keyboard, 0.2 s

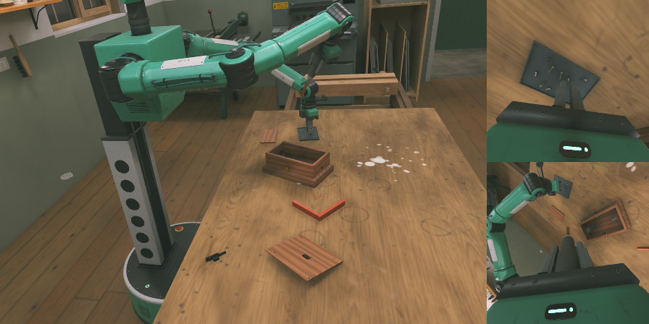R 226 365 1346, -26 82 50, 39 57 -73, 35. L 249 771 1686, 0 100 0, 27 0 -96, 8. Base. Camera 801, -5 48 88, 100 10 0

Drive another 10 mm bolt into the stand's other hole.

R> d3 r14 w2 i3 j1 x35
